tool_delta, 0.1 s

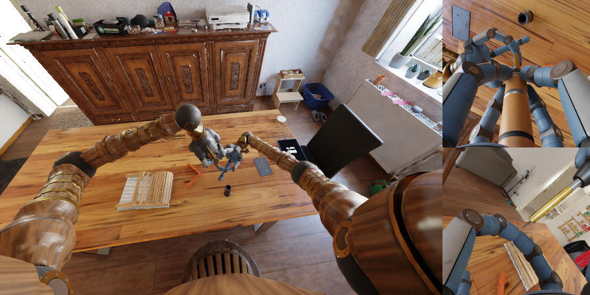R -13 738 425, -63 1 -78, -78 0 63, 0, tips 0 -7 163, 132 0 168, 0 7 162, -133 0 168. L -38 602 412, 23 96 12, -23 18 -96, 23, tips 0 21 178, 21 0 178, 0 -22 178, -22 0 178. Base. Camera 992, 0 79 61, 100 0 0

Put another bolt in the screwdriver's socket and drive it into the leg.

R500500500500500500514t500489501i512500491m500511501r487500490 L500500499500500500485t498479487i472499483m501531480r531502480 B500500500
